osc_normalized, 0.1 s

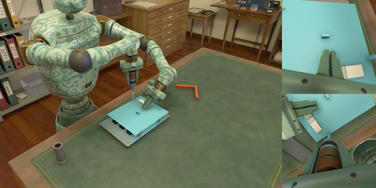R 453 37 175, 1 -1 -100, -57 -82 0, 38. L 551 3 61, -34 -58 -74, -87 50 0, 4. Base. Camera 1011 -790 775, -43 70 -57, 86 52 -1

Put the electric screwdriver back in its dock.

[-0.001, 0.000, 0.066, 0.000, 0.000, 0.000, 0.50, 0.000, 0.000, 0.000, 0.000, 0.000, 0.000, 0.88, 0.000, 0.000, 0.000]
